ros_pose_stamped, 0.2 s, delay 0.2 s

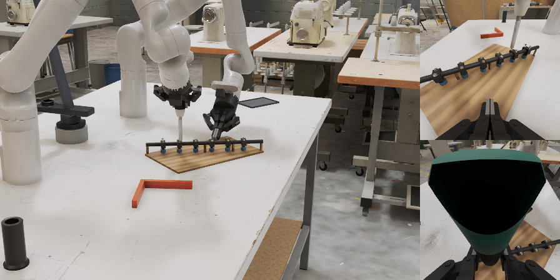R 376 -26 927, -19 74 -64, 97 26 1, 30. L 436 137 789, 1 -82 -58, -100 -1 -1, 0. Camera 946 -1486 1326, -30 90 -31, 95 32 1
right_pose: {position: {x: 0.3759, y: -0.0257, z: 0.9270}, orientation: {x: -0.551, y: -0.720, z: -0.259, w: 0.333}}
right_gripper: {position: 0.0303}
left_pose: {position: {x: 0.4359, y: 0.1373, z: 0.7889}, orientation: {x: 0.630, y: -0.625, z: 0.330, w: 0.322}}
left_gripper: {position: 0.0000}

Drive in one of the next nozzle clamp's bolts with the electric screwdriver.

right_pose: {position: {x: 0.3748, y: -0.0256, z: 0.9214}, orientation: {x: -0.553, y: -0.720, z: -0.256, w: 0.333}}
right_gripper: {position: 0.0003}
left_pose: {position: {x: 0.4343, y: 0.1379, z: 0.7781}, orientation: {x: 0.635, y: -0.626, z: 0.322, w: 0.318}}
